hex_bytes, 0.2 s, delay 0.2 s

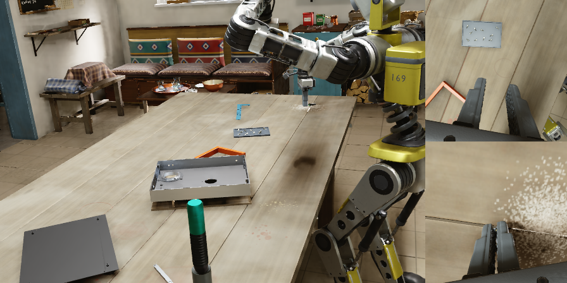R 381 608 2077, 0 100 -1, -1 1 100, 5. L 160 292 1689, 2 95 31, 98 4 -21, 26. Base. Camera 647, -3 34 94, 100 7 0

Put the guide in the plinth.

89B6AB76D90580C992FFF800800800800800800C39800800800
